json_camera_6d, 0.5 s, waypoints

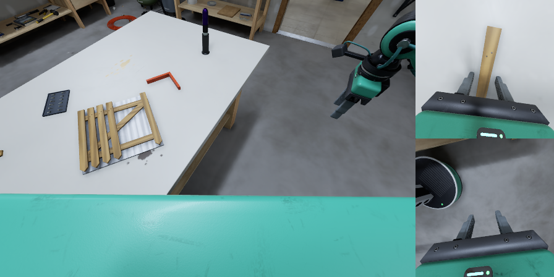R 394 -93 494, 1 52 85, 51 -74 44, 50. L -893 91 599, 0 52 85, 46 76 -46, 50. Base. Camera 577, 0 -52 -85
{"right": {"position": [0.394, -0.093, 0.494], "rotation": [-0.860, -0.433, 0.271, 0.510, -0.736, 0.445], "gripper": 0.050}, "left": {"position": [-0.893, 0.091, 0.599], "rotation": [0.887, -0.394, 0.241, 0.462, 0.757, -0.462], "gripper": 0.050}, "base": [0.000, 0.000, 0.000]}

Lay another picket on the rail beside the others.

{"right": {"position": [0.394, -0.093, 0.494], "rotation": [-0.860, -0.433, 0.271, 0.510, -0.735, 0.446], "gripper": 0.050}, "left": {"position": [-0.893, 0.095, 0.605], "rotation": [0.891, -0.387, 0.237, 0.454, 0.762, -0.462], "gripper": 0.050}, "base": [0.000, 0.000, -0.001]}
